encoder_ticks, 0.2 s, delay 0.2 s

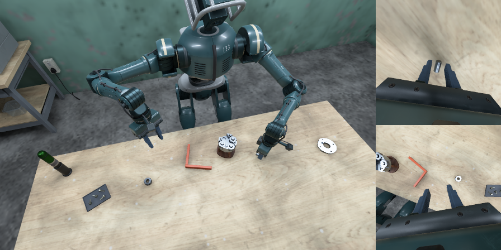R joints 97 72 -78 108 98 -92 3, 444 -326 267, 21 15 -97, 57 -82 0, 42. L joints 58 32 -66 88 63 -95 87, 496 163 31, 0 0 -100, 62 -79 0, 32. Torso joints 345. Base. Camera 875 -250 907, -59 8 -80, 21 98 -5
3153,2866,1158,3279,3159,999,2080,42,2710,2410,1301,3048,2765,972,3040,32,345,0,0,2048

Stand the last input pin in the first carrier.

3153,2866,1158,3279,3159,999,2079,42,2694,2406,1294,3030,2751,996,3027,32,346,0,0,2048
